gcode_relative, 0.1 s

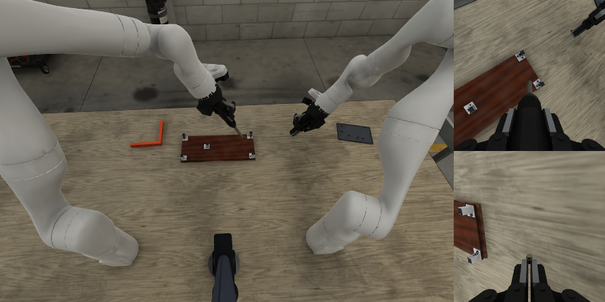R 469 -317 83, -9 51 -85, 0 -86 -52, 2. L 423 -28 250, 11 -42 -90, -55 -78 30, 28. Camera -90 -4 813, 55 -3 -84, -5 -100 0

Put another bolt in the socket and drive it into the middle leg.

T1 G91 G1 X-1.6 Y10.8 Z1.2 A1.8 B-3.3 C5.3 S0.0
T2 G91 G1 X0.0 Y0.0 Z0.0 A0.0 B0.0 C0.0 S0.4
